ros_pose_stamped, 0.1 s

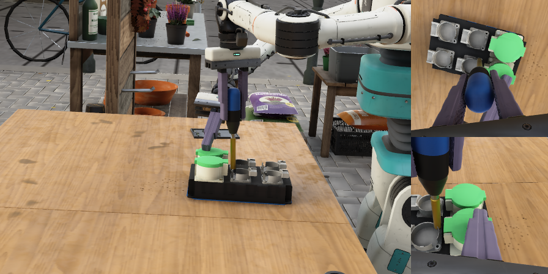R 513 129 866, 11 85 -52, 99 -13 1, 0. L 451 140 955, -7 2 -100, 88 47 -6, 36. Base. Camera 337 1789 1363, 10 -96 -27, -99 -12 6
right_pose: {position: {x: 0.5131, y: 0.1285, z: 0.8663}, orientation: {x: -0.653, y: -0.577, z: -0.372, w: 0.321}}
right_gripper: {position: 0.0000}
left_pose: {position: {x: 0.4509, y: 0.1403, z: 0.9549}, orientation: {x: -0.517, y: -0.855, z: 0.011, w: 0.034}}
left_gripper: {position: 0.0363}
base: {forward: 0.0000, left: 0.0000, turn_left: 0.000}

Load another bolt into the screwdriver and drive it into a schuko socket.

right_pose: {position: {x: 0.5081, y: 0.1251, z: 0.8429}, orientation: {x: -0.662, y: -0.584, z: -0.351, w: 0.313}}
right_gripper: {position: 0.0003}
left_pose: {position: {x: 0.4517, y: 0.1406, z: 0.9560}, orientation: {x: -0.516, y: -0.855, z: 0.016, w: 0.041}}
left_gripper: {position: 0.0263}
base: {forward: -0.0001, left: 0.0000, turn_left: 0.000}
